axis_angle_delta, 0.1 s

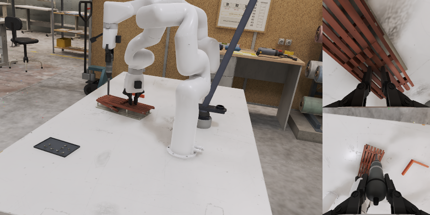R 540 -62 273, -1 1 -100, 9 -100 -1, 35. L 376 -4 73, 1 -1 -100, -76 -65 0, 20. Camera -16 1429 593, 15 -93 -35, -97 -20 10

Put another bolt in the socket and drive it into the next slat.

right position: 0.0 0.0 -0.1; rotation: 0.52 -0.85 0.10 0.1; gripper: 2.0
left position: -0.2 0.3 -0.7; rotation: 0.73 0.69 -0.02 0.4
